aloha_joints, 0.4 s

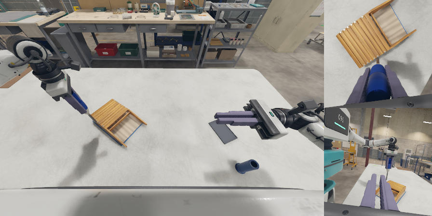R joints -9 64 -2 107 -27 73 -93, 340 -192 304, 0 100 0, 100 0 0, 10. L joints 64 63 -56 100 -100 102 -28, 455 371 214, 0 0 -100, -87 -49 0, 37. Torso joints 406. Base. Head 0 52. Camera 145 0 608, 62 0 -79, 0 -100 0
[1.116, 1.099, -0.975, 1.737, -1.747, 1.783, -0.497, 0.29, -0.162, 1.117, -0.041, 1.876, -0.478, 1.280, -1.628, 0.08, 0.406, 0.000, 0.000, 0.000, 0.002, 0.907]

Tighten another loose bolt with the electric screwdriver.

[1.112, 1.077, -0.983, 1.733, -1.760, 1.776, -0.482, 0.00, -0.164, 1.117, -0.040, 1.876, -0.478, 1.281, -1.629, 0.08, 0.407, 0.000, 0.000, 0.000, 0.003, 0.909]
